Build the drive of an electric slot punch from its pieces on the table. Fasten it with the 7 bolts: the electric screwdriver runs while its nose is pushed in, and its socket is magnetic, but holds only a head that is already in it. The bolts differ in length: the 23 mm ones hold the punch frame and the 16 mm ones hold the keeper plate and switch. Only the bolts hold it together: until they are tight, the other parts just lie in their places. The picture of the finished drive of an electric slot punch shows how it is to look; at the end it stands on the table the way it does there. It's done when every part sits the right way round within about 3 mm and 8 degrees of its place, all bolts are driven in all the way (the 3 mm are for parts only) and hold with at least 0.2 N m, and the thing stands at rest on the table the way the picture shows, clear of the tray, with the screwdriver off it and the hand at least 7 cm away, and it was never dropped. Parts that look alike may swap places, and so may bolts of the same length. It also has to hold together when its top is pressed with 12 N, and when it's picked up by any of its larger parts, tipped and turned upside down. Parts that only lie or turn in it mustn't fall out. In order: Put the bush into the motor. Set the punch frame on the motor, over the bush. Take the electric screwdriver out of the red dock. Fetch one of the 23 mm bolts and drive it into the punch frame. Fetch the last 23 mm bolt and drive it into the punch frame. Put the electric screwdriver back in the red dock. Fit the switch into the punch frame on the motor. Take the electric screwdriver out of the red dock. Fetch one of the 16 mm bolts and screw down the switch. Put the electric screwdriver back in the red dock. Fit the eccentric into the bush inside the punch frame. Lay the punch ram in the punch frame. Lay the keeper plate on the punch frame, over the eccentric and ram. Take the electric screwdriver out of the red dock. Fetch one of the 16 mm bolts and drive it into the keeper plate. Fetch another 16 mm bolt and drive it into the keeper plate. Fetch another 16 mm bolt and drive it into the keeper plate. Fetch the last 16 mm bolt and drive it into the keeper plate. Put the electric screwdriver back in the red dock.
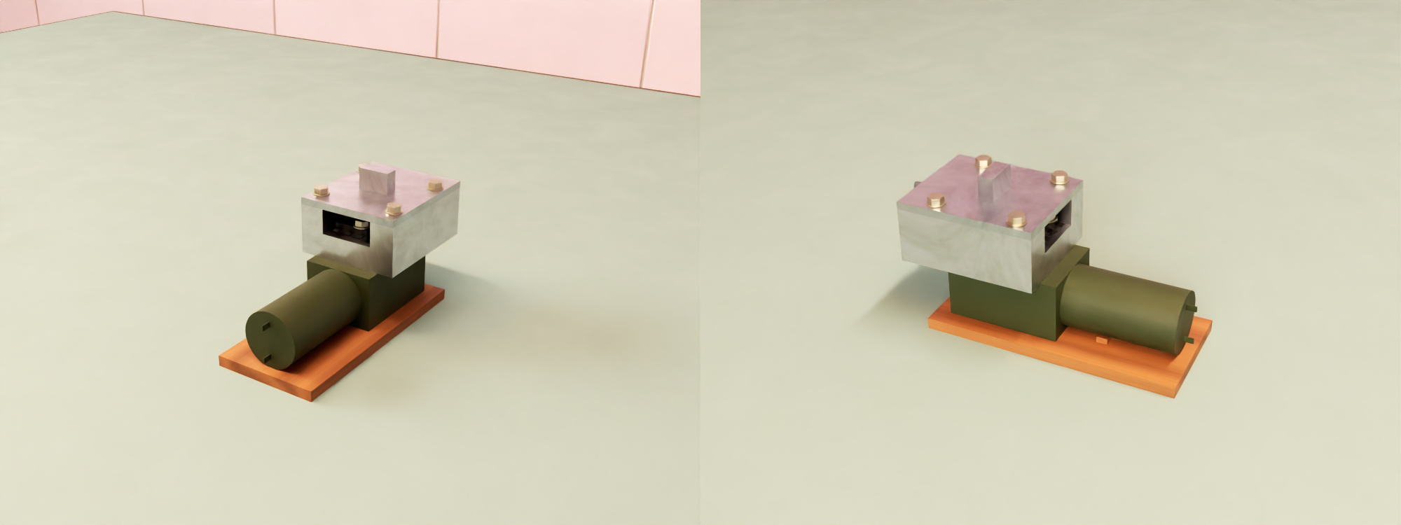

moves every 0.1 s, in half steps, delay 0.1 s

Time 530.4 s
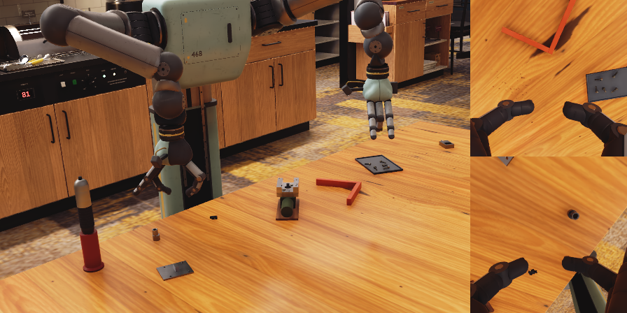C520 R455643590499600501404499527036t500468629i523600632m500522631r477601630e391537611 L588625647499600499507501600032t500526629i523398629m500476630r477398629e593525717

R561552566499468498500t500506500
R558552565499470498500
R552550557499472498500t500505499i500502498m500496498r500501499
R543548548499476498500t500507497i500499500m500489495r500498502
R527544533499484498500t500510496i500496503m500484492r500495504
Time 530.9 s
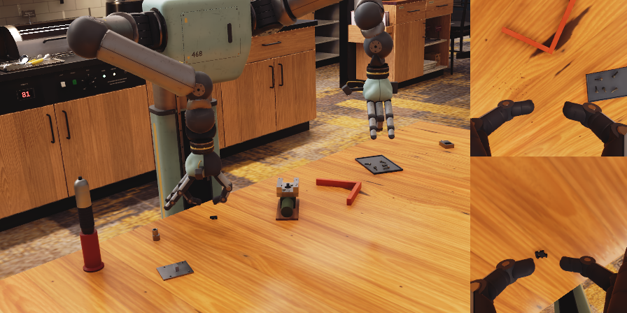C520 R470658607499600500400499498025t500476628i523599632m500519629r477601631e407545606 L588625647499600499507501600032t500526629i523398629m500476630r477398629e593525717

R516532519t500500501i500504496m500504502r500502498
R506522508500498500500i500509492
R501510502
hold
Ri500504496
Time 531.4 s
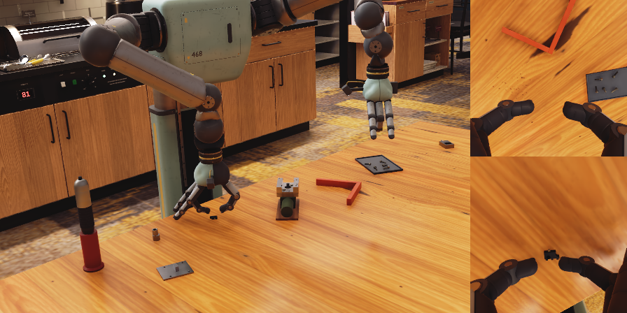C520 R474665610499600500400499493024t500478629i523601631m500520630r477602630e414550605 L588625647499600499507501600032t500526629i523398629m500476630r477398629e593525717

hold
hold
Ri500502498
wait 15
R498500501
R498502501
R497506499499498498500
R496510497
R496512497
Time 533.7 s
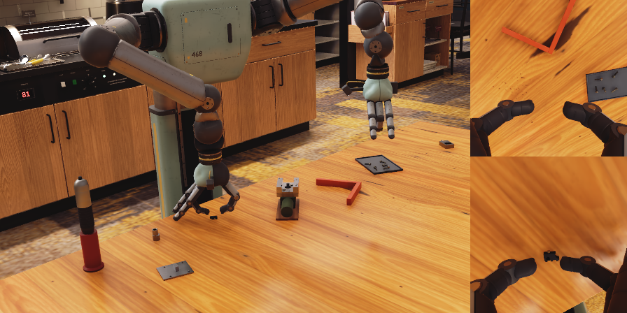C520 R474666610500600500400500493026t500477629i523600631m500521630r477602629e413550605 L588625647499600499507501600032t500526629i523398629m500476630r477398629e593525717

R497510499
R500506500
R500502500
hold
hold
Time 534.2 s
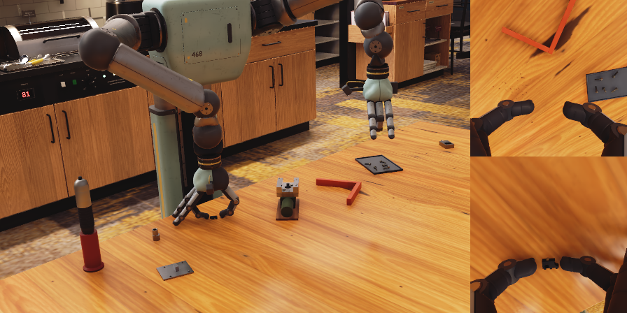C520 R473668609500600500400500493026t500477629i523600631m500521630r477602629e413552605 L588625647499600499507501600032t500526629i523398629m500476630r477398629e593525717

Rt500504500m500496500
Rt500505500m500495500
Rt500505500m500495500
Rm500495500
Rt500503500m500495500
Rt500503500m500495500
Rt500504500m500496500
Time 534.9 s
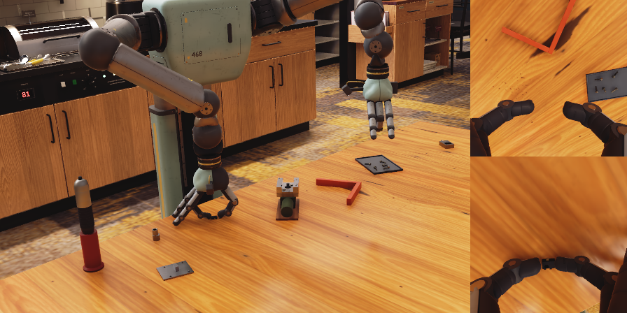C520 R473668609500600500400500493014t500482629i523600631m500514630r477602629e413552605 L588625647499600499507501600032t500526629i523398629m500476630r477398629e593525717

Rt500504500
Rt500500499m500499499
Rt500501498i500501499m500495497r500498502
Rt500503497i500498502m500492495r500494505
Rt500504497i500495504
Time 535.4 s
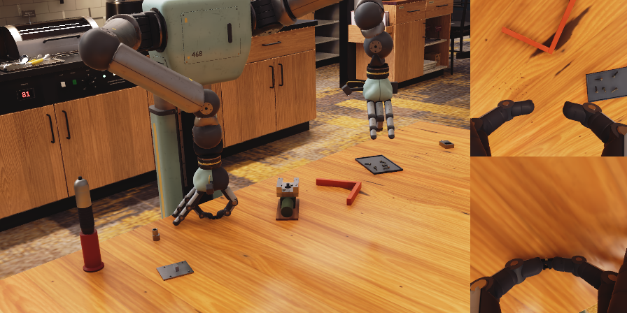C520 R473668609500600500400500493010t500484629i523600632m500511630r477602629e413552605 L588625647499600499507501600032t500526629i523398629m500476630r477398629e593525717

Rt500505497i500493505m500492496r500494505
Ri500493505r500494505
R499498503500498500500i500493505r500493505
hold
R501500502i500493504r500495504
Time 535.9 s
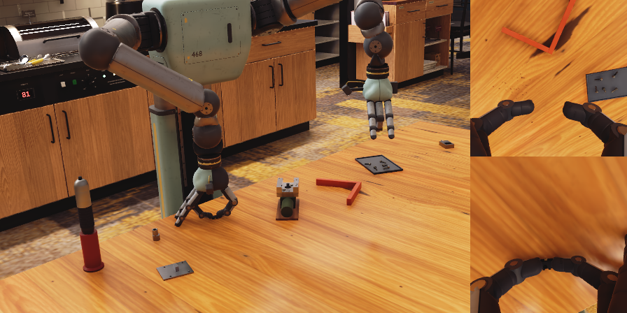C520 R473668609500600500400500492010t500484629i523594636m500511630r477594636e413552605 L588625647499600499507501600032t500526629i523398629m500476630r477398629e593525717

Ri500493504r500493504
Ri500493504
Ri500493504r500493504
Rr500493504
Ri500493504
Rr500493504
Ri500493504
Rr500493504
hold
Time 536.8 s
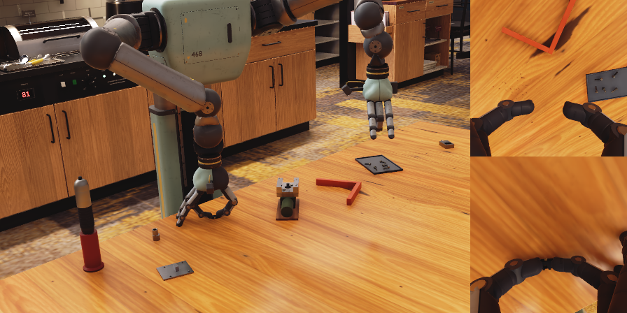C520 R473668609499600500400499492010t500484629i523590639m500511630r477590639e414551605 L588625647499600499507501600032t500526629i523398629m500476630r477398629e593525717

Ri500493504
hold
Rr500493504
hold
hold
hold
hold
hold
hold
Rm500492496
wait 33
R501500502502504495500 L494498501498504501500t500497500m500504500
R500496500505512491500 L486498498495512504500t500496500m500505500
R500490500508526485500i500493504 L469498495490526512500t500496500
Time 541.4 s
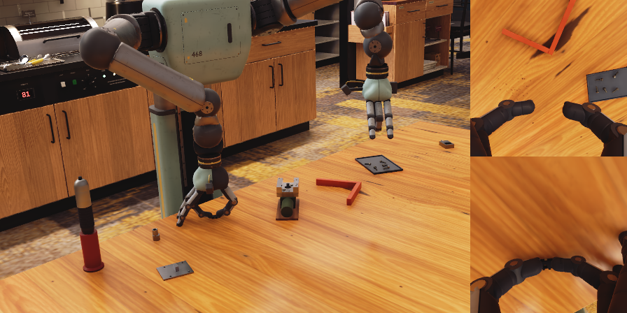C520 R473667609500600501400500494009t500484629i523589639m500511630r477589639e414551605 L587625647499600498510502600029t500524629i523398629m500478630r477398629e593525717

R499484503515540480500i500493504r500493504 L448500494485540519500t500497500m500505500e521528525
R495480504521552474500i500493504r500493504 L437500493478552524500t500497500
R495476503528562471500i500493504r500493504 L428502488471562527500t500497500
R495474504533562473500i500493504 L422500487466562526500t500500499
R498470505537562475500i500494503r500497501 L419498488460562524500t500496498i500503503m500508497r500503502
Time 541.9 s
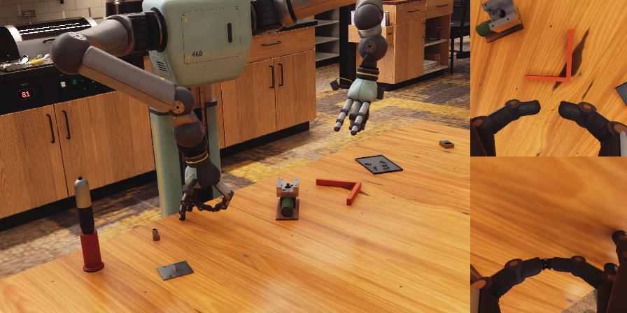C520 R473662609522597514409515539009t500484629i523583643m500511630r477580644e395554608 L571625643475596485550526582019t500520629i523398629m500483630r477398629e598531725

R502468508541560478500 L420500490457560521500t500492496i500506505m500514493r500506505
R506466513544558481500 L420502492451558519500t500490495i500506505m500515492r500506505e513534527
R509466514546556484500 L422502491449554518500t500501501i500497498m500493503r500497497
R509466514549552487500 L421502489445552515500t500504503r500495496
R509466514552548488500 L422502487442548513500
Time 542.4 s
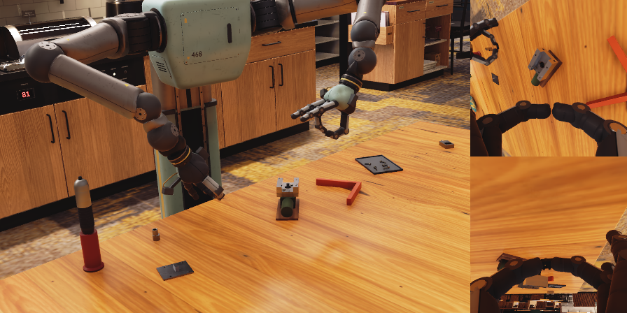C520 R475653612550581530447502585009t500484629i523578645m500511630r477578645e376559615 L548625640446578468574562526005t500514627i523401632m500491627r477401632e602540733

R510466515555546489500 L422502487439546512500
R511466517560544491500 L421500487435542512500e502546495
R511466517561540493500 L420502486431538509500
R510466515564536494500 L420504486430534507500
R510468515567534496500 L420508486429530505500
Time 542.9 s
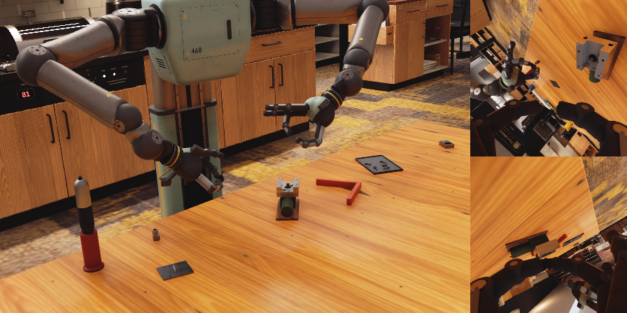C520 R479643616571556542484454588009t500484629i523578645m500511630r477578645e369562620 L526625635424549457565562456017t500518629i523398629m500483630r477397629e603552733

R511466513568530498500 L420504486427524504500
R510466515570524497500 L419504488425520505500e483570460
R511466519570520497500e495534507 L417504489425514505500
R512466521572516498500 L419502488430510503500
R513466518568512498500 L431500487445504502500
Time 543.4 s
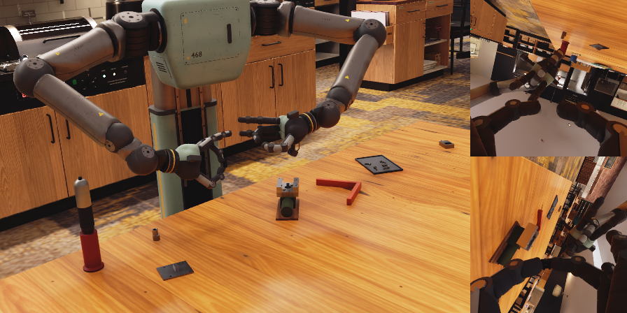C520 R482633620583524550500409542009t500484629i523578645m500510630r477578645e365570624 L503625631414513451550517415017t500518629i523398629m500483630r477397629e599570724

R511474517560508500500 L445504487461502503500
R509480514547504500500 L461504488479500502500
R505488511529502499500 L479500493491500500500
R503492505513502500500 L492498497
R502496504
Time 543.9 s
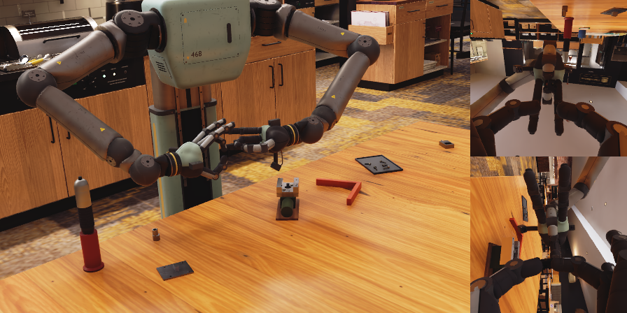C520 R484627623586502551502400500009t500484629i523578645m500510630r477578645e365577626 L492625627413500451549496413017t500518629i523398629m500483630r477397629e592581715

hold
hold
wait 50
L498498501
L496500500
L488502494498502501500
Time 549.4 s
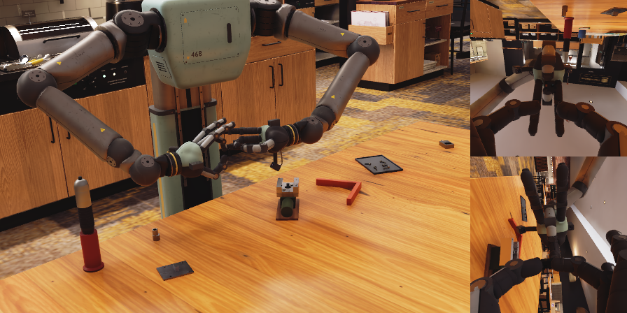C520 R484627623586501551502400500009t500484629i523578645m500510630r477578645e365577626 L492625627413500451549496413017t500518629i523398629m500483630r477397629e592581715

L480502490
L474502488499502503500
L477500489499502503500
L483498493e488502479
L492498497
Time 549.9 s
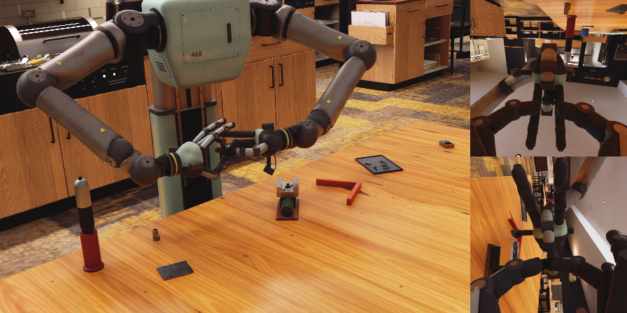C520 R484627623586501551502400500009t500484629i523578645m500510630r477578645e365577626 L486626624412498453547496412017t500518629i523398629m500483630r477397629e589584711

hold
hold
hold
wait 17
Rt500505498
hold
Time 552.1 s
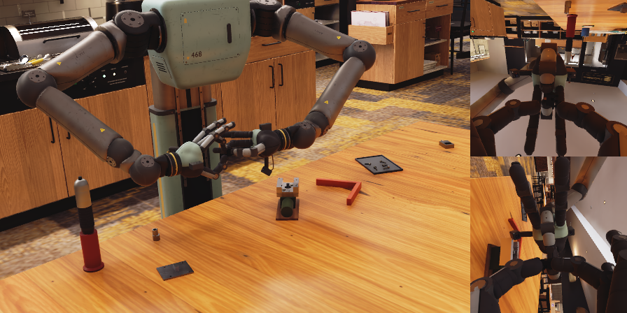C520 R484627623586501551502400500009t500484629i523578645m500510630r477578645e365577626 L485626623412498453547496412017t500518629i523398629m500483630r477397629e588584709

hold
hold
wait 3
Lt500499500
Rt500506497 Lt500495500m500504500
hold
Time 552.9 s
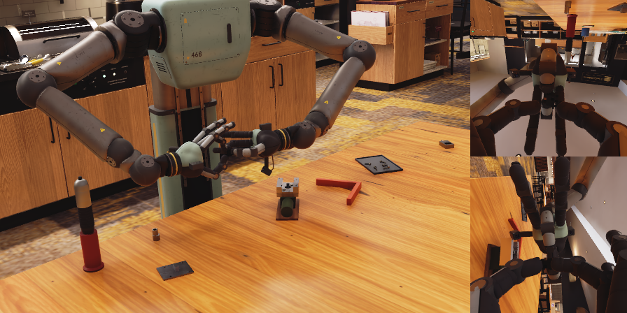C520 R484627623586501551502400500009t500484629i523578645m500510630r477578645e365577626 L485626623412498453547496412017t500518629i523398629m500483630r477397629e588584709

Lt500495500m500505500
Lt500496500m500505500
Lt500497500m500505500
Lt500502500m500505500
Lm500505500
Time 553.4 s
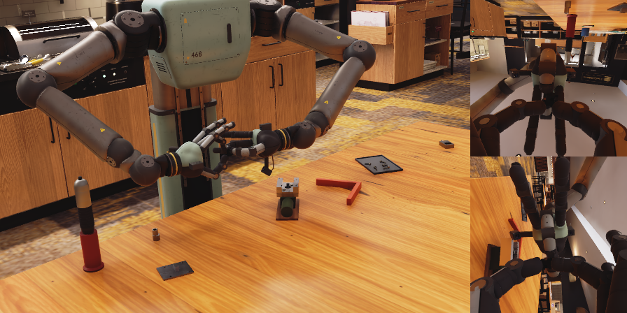C520 R484627623586501551502400500009t500484629i523578645m500510630r477578645e365577626 L485626623412498453547496412005t500513629i523398629m500490630r477397629e588584709

Lt500499499m500501499
Lt500496498i500502502m500503497r500501501
Lt500494497i500506505m500505496r500505504
Lm500507495r500507506
Li500506505m500508495r500506505
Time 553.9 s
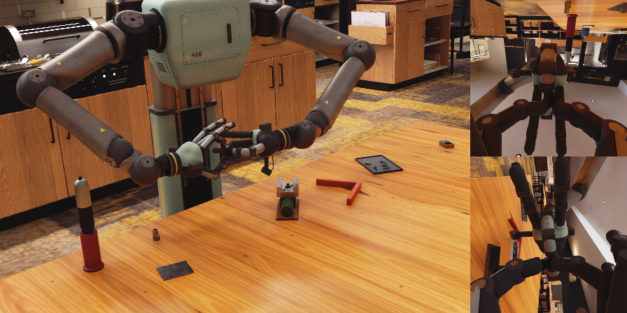C520 R484627623586501551502400500009t500484629i523578645m500510630r477578645e365577626 L485626623412498453547496412004t500513629i523400631m500491630r477399631e588584709

Li500506505r500506505
Lt500494497i500507505r500506505
Li500507505r500506504
hold
Li500505503r500504502
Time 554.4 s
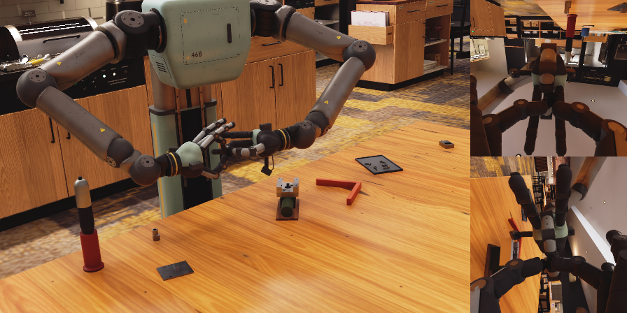C520 R484627623586501551502400500009t500484629i523578645m500510630r477578645e365577626 L485626623412498453547496412004t500513629i523410639m500491630r477409639e588584709

Li500503502r500505503
Li500503501r500506503
Li500502501m500508496r500505503
Li500502501r500504502
Li500504502r500504502
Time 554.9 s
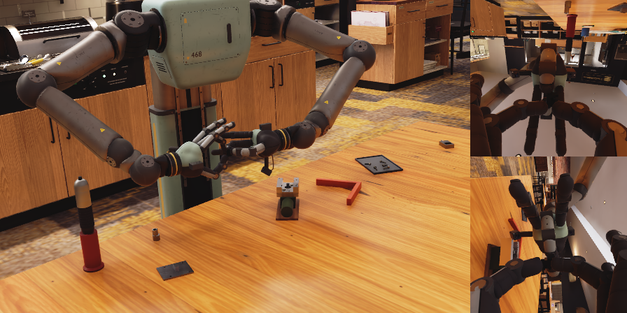C520 R484627623586501551502400500009t500484629i523578645m500510630r477578645e365577626 L485626623412498453547496412004t500513629i523415642m500491630r477417643e588584709

Lr500502501
Lr500502501
Li500503501r500502501
Rt500503498m500496498
Rt500499500m500499500 Li500503501
Rm500501500
Rt500499500
Rt500498500m500502500
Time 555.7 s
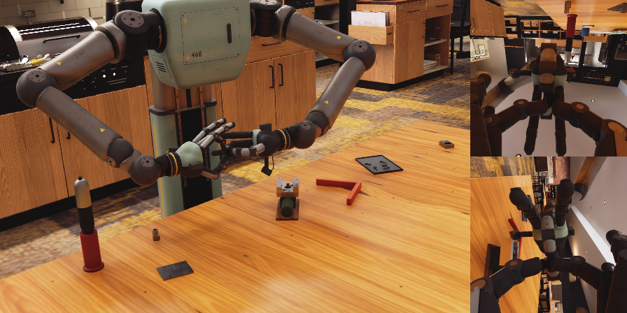C520 R484627623586501551502400500010t500483629i523578645m500510630r477578645e365577626 L485626623412498453547496412004t500513629i523422645m500491631r477421645e588584709

Rt500497500i500509495m500505500r500509495
Rt500494500i500514492m500508500r500516491
Ri500514492m500509500r500517490
Ri500513492m500506500r500512492
Ri500510492r500509493
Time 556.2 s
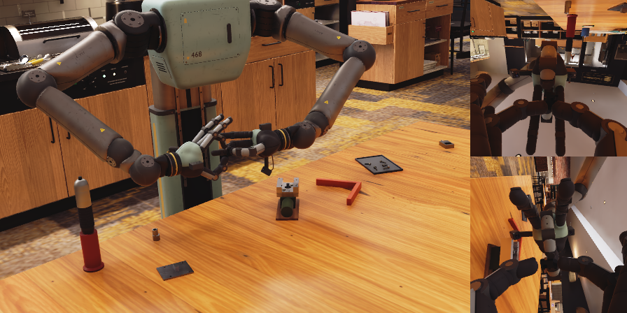C520 R484627623586501551502400500024t500478629i523592637m500519631r477593636e365577626 L485626623412498453547496412004t500513629i523422645m500491631r477421645e588584709

Ri500508494r500507495
Ri500504496r500505496
Rr500503498
Ri500504496
R498498501t500501500r500503498
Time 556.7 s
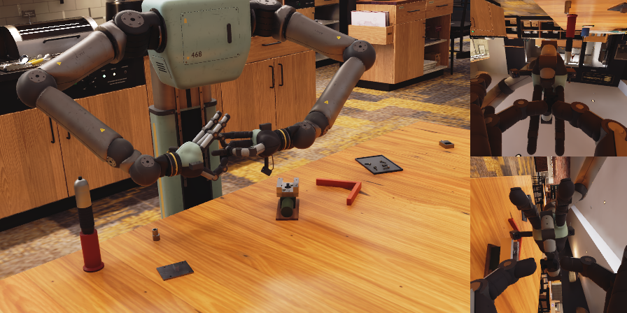C520 R484627623586501551502400500027t500477629i523599633m500521631r477601631e365577626 L485626623412498453547496412004t500513629i523422645m500491631r477421645e588584709

R494496501i500504496r500502498
R483496493r500501499
R468498484
R455498475
R448498470i500504496
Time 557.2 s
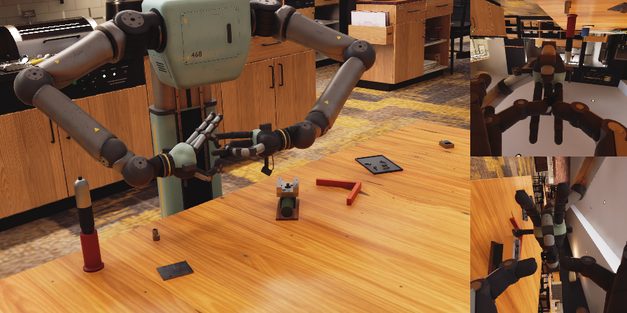C520 R479627620586501551502400500026t500478629i523598633m500521631r477603629e363576627 L485626623412498453547496412004t500513629i523422645m500491631r477421645e588584709

R455498475
R471498485
R486498494i500504496
hold
hold
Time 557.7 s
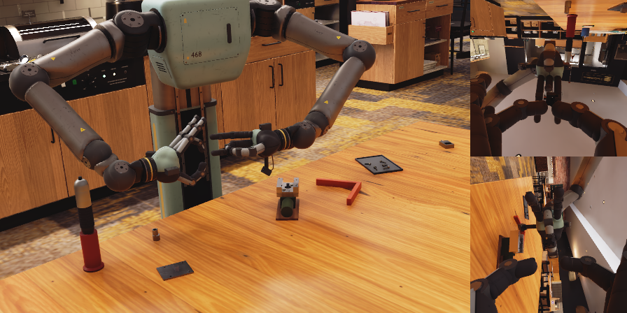C520 R470627615586501551502400500026t500478629i523598633m500521631r477603629e360574629 L485626623412498453547496412004t500513629i523422645m500491631r477421645e588584709

hold
Ri500504496
Ri500506494
hold
Ri500504496
Ri500504496
hold
Ri500504496
hold
hold
hold
Ri500504496
hold
hold
Ri500506494
hold
Ri500504496
Ri500504496
hold
Ri500504496
hold
hold
hold
Ri500504496
hold
hold
hold
Ri500504496
hold
hold
hold
Ri500504496
hold
hold
hold
Ri500504496
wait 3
Ri500504497
hold
hold
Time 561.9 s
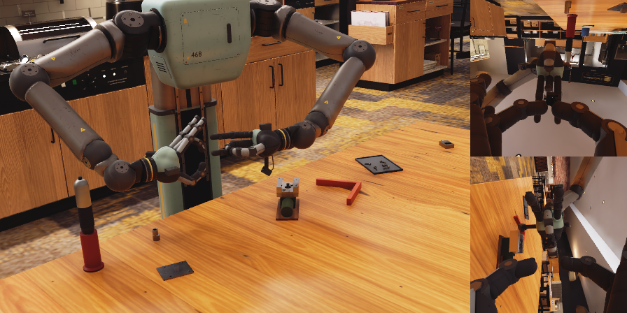C520 R470627615586501551502400500026t500478629i523598633m500521631r477603629e360574629 L485626623412498453547496412004t500513629i523422645m500491631r477421645e588584709

Ri500504496
hold
Ri500504497
Ri500502498
Ri500503497
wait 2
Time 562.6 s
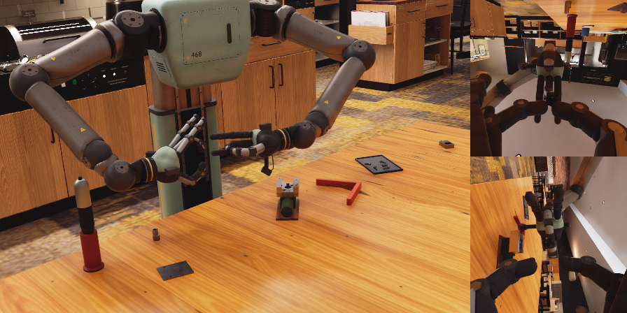C520 R470627615586501551502400500026t500478629i523602630m500521631r477603629e360574629 L485626623412498453547496412004t500513629i523422645m500491631r477421645e588584709

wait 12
Rt500499501m500501501
Rt500490509m500510509
Rt500472517m500528516
Rt500458515m500543514
Rt500458507m500537507
Rm500524500
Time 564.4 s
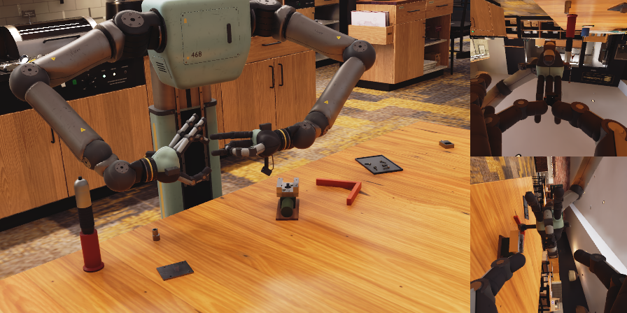C520 R470627615586501551502400500077t500454645i523603629m500548647r477603629e360574629 L485626623412498453547496412004t500513629i523422645m500491631r477421645e588584709

Rt500485497m500512498
Rt500494498m500506499
hold
hold
hold
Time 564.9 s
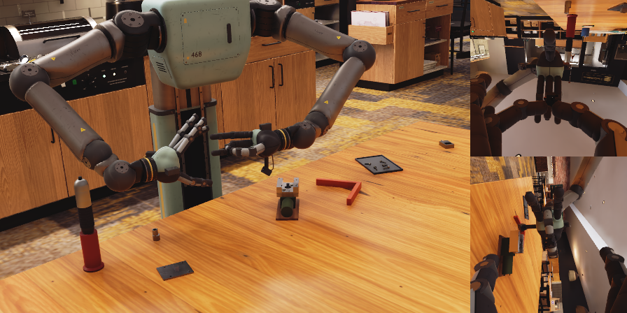C520 R470627615586501551502400500126t500425645i523603629m500574647r477603629e360574629 L485626623412498453547496412004t500513629i523422645m500491631r477421645e588584709

hold
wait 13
R498494501498500501500 L503500501501502497500
R497490499495500504500t500501500 L507500501503504492500
R485486492489498514500t500505500m500496500 L516504501506506479500
R467482483483498524500t500508500m500493500 L526506499508508467500
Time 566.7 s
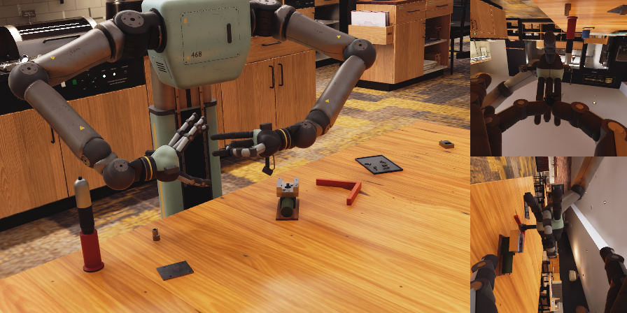C520 R470626615586503551503400501126t500424645i523603629m500574647r477603629e359572629 L486627623411501454546496411004t500513629i523422645m500491631r477421645e588582708

R446488471475500532500t500510500m500490500 L532508498513512458500
R429498459473498535500t500511500m500490500 L538514500516516450500
R417502452470498539500t500510500m500490500 L544516499517518447500
R414506451471496541500t500507500m500490500 L544518499519518447500
R416506450471496541500t500506500m500489500 L544518499519518447500
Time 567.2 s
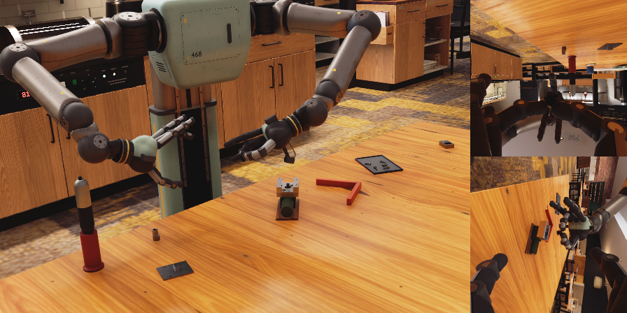C520 R454626605580539546532408523104t500438645i523603629m500560647r477603629e354560633 L495631622415541468531491406004t500513629i523422645m500491631r477421645e590558703

R417506447471496541500t500506500m500489500 L542518500519520447500e451420448
R417506449472494543500t500507500m500489500 L542520500519522447500
R420506450474494542500t500508500m500489500 L539518499519522448500e428448439
R418506446472494543500t500508500m500489500 L539518497520522450500
R417508447472494543500t500508500m500495500 L539520497522524449500e401468433
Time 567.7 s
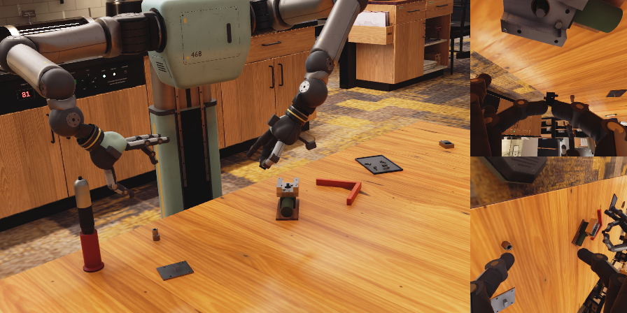C520 R429629590556576533561435546079t500447645i523603629m500543647r477603629e355555631 L508638622443582492510497400003t500512629i523422645m500491631r477421645e576538689

R417508447472494543500t500509500m500496500e514482487 L539520497522524449500e391488431
R418508451474494542500t500509500 L532520498523524451500e386510435
R424506453474496542500t500509500e513472489 L529524499521522456500e387526441
R426508453475496541500t500500499i500499501m500494499r500499501 L525530501518518464500e397542452
R442504453477496536500t500503499i500495504m500489498r500496504e517480485 L519532502513514476500
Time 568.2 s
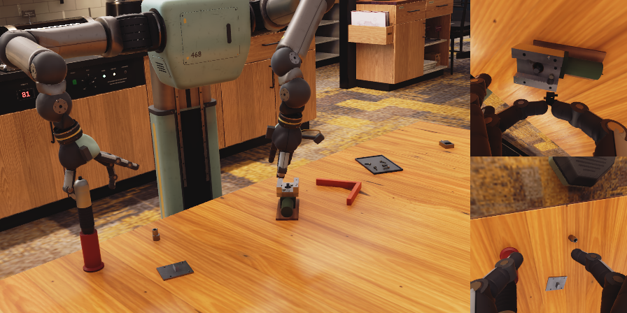C520 R405632575521597513575475561061t500459645i523603629m500537647r477603629e357551630 L519644621485597519491518402003t500512629i523422645m500491631r477421645e549535673

R461506461484496528500t500506499i500494505m500486497r500494505 L508532503506508486500e449548478
R482502468488498517500t500503500i500501499m500504500r500501499 L501526502503504492500
R496502482494500510500i500504497 L498520505
R501498493r500504497 L500506504e494520496
Rm500504501r500504496 L500502504
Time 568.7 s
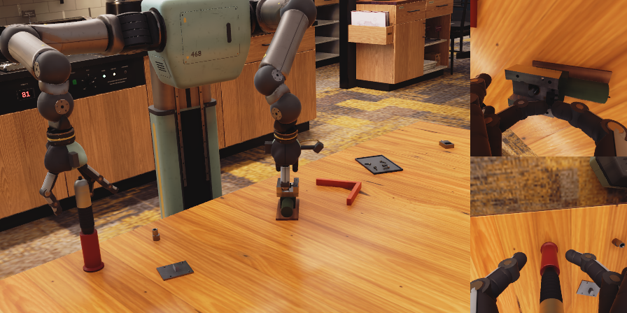C520 R395633565500600501576499565052t500462645i523601630m500532646r477599632e360548627 L522652621499596526487526404003t500512629i523422645m500491631r477421645e538544668

Rr500502498
hold
hold
hold
R502498504
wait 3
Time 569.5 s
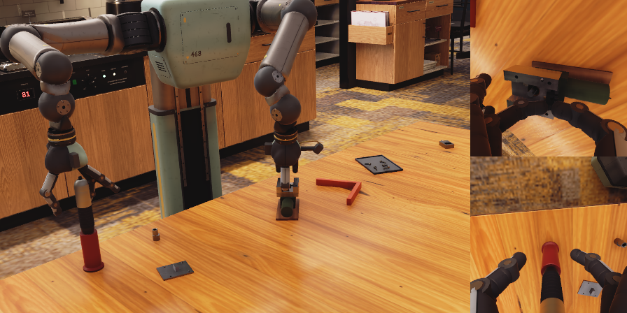C520 R395634565500600501576500565056t500462645i523603629m500536647r477602629e360548626 L522652621499596526487526404003t500512629i523422645m500491631r477421645e538546668

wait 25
L503500505498502501500
hold
L504500503498500501500
L502502504e500514500
Re506496495 L503506505
L502508504e496518497
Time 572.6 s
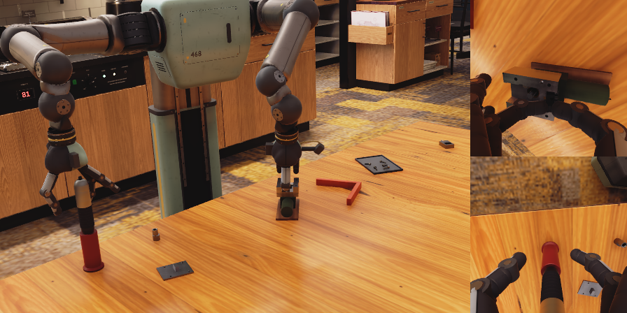C520 R395634565500600501576500565056t500462645i523603629m500536647r477602629e360549626 L523653621499597525487525404003t500512629i523422645m500491631r477421645e540546668

Re506492495 L501506502
hold
hold
L500502504
hold
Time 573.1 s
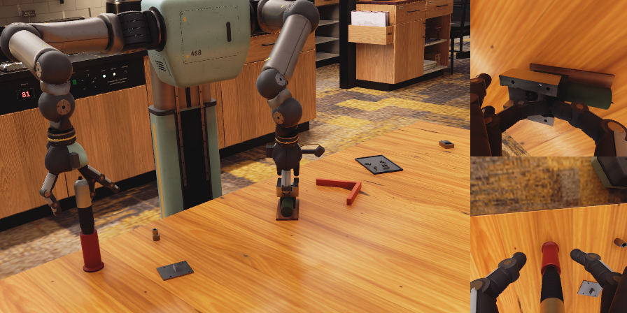C520 R395634565500600501576500565056t500462645i523603629m500536647r477602629e360547626 L523655621499597525487525404003t500512629i523422645m500491631r477421645e540548668

hold
L500498504
hold
hold
hold
hold
hold
hold
hold
hold
hold
hold
hold
hold
hold
hold
Lt500495497
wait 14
Lm500509495
Lt500498499m500504498
Lt500499500m500501500
Lt500501500m500499500
L502498504
